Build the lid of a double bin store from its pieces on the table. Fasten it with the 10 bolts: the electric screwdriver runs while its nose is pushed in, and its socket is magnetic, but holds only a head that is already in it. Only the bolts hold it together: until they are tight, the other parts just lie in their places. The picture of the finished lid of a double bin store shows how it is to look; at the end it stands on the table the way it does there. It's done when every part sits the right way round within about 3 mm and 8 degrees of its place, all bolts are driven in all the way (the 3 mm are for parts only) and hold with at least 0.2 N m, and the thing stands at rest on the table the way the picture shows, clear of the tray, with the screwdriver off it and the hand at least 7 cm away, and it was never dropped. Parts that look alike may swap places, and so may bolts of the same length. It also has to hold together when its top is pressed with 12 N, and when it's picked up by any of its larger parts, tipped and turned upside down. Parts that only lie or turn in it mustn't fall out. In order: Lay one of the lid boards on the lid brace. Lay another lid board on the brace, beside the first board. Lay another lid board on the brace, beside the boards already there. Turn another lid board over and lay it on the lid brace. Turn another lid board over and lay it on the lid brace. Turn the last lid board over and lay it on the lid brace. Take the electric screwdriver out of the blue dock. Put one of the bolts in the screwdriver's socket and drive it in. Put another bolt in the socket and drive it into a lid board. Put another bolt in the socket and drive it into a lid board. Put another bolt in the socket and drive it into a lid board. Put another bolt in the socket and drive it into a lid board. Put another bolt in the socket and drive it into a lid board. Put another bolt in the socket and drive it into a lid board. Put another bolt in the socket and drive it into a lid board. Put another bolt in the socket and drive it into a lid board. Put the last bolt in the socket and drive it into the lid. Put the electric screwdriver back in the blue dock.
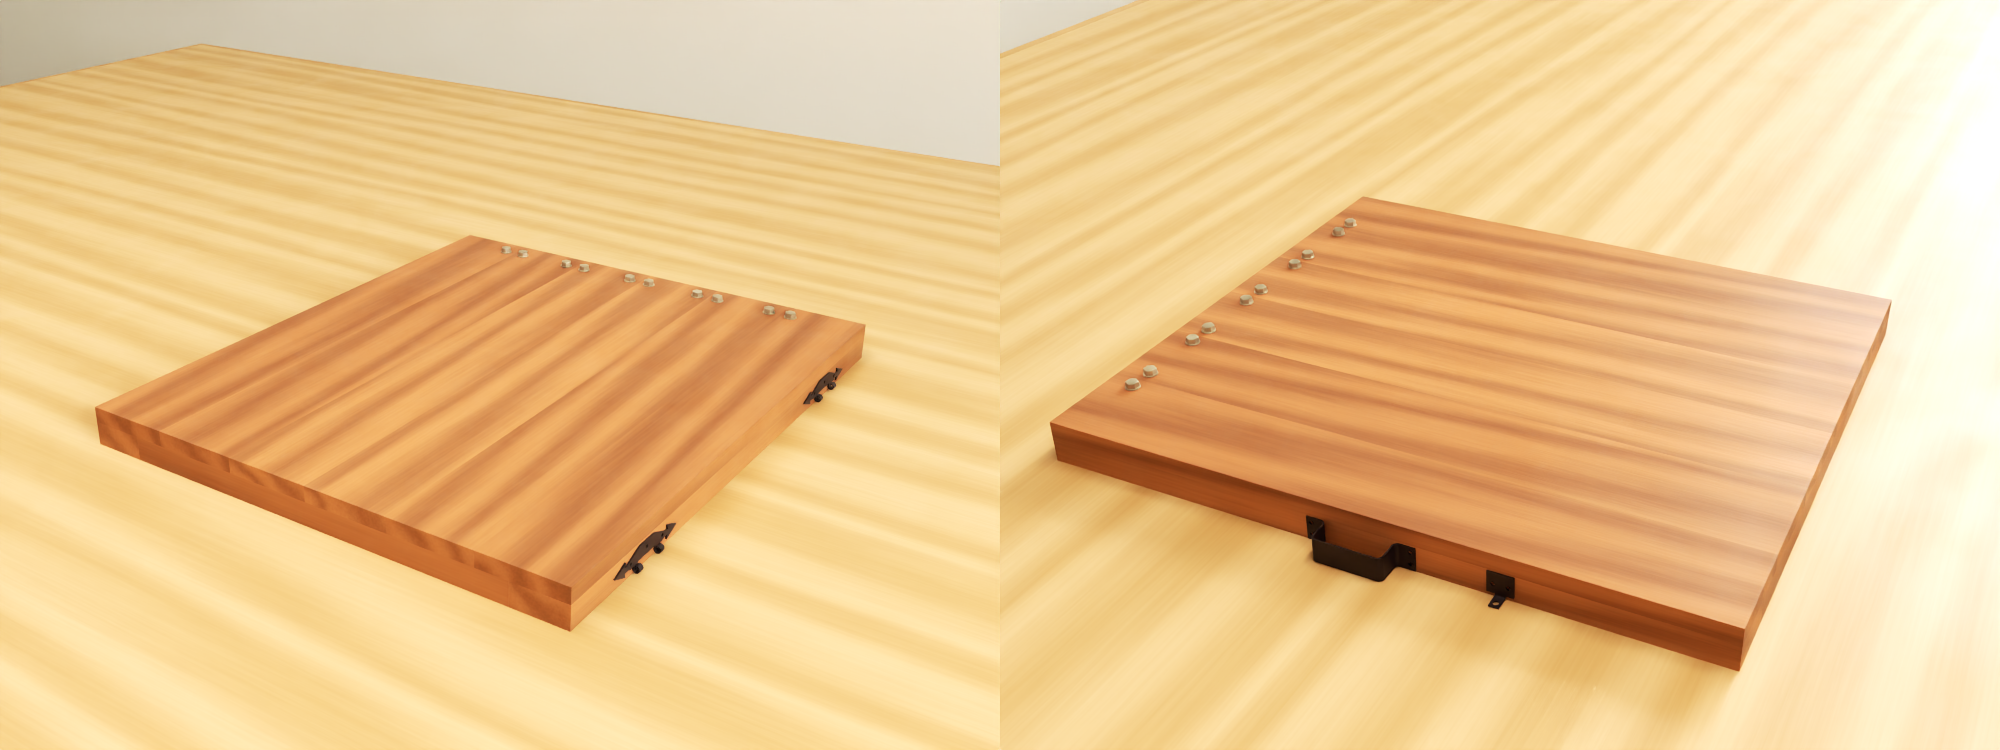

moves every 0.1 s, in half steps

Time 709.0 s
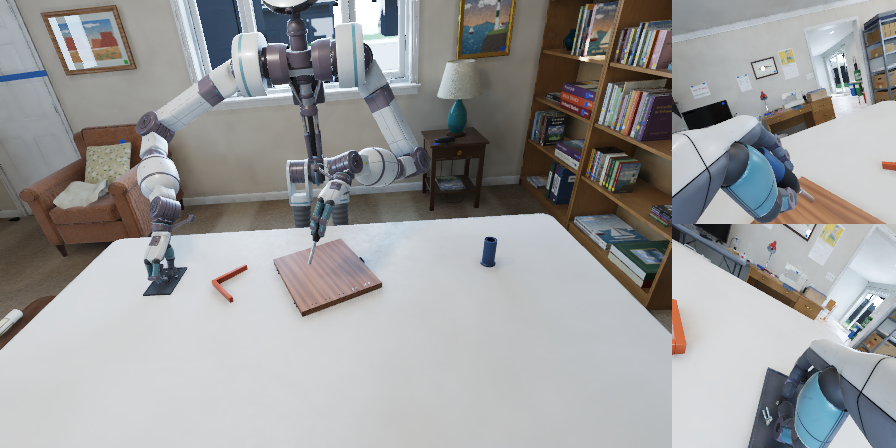C529 R336686506503599485480486403000t524544633i527572636m509555593e303586637 L474644501466587464506540592021t522464653i534421654m509424654e569643626

R500512502
R502512500
R502512500
R500508500
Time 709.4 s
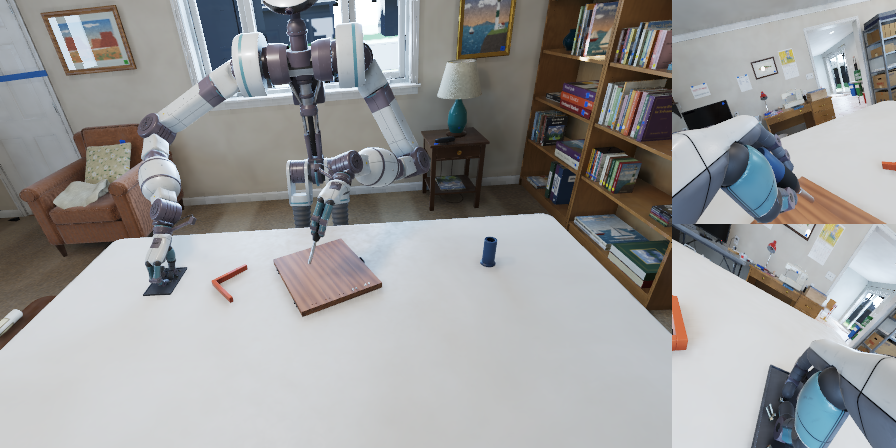C529 R336688506503599485480486403000t524545632i527572636m509555593e304588637 L474644501466587464506540592021t522464653i534421654m509424654e569643626

R500500500
Rt500500501
Lm500508497
R498500500
hold
Rt500500501
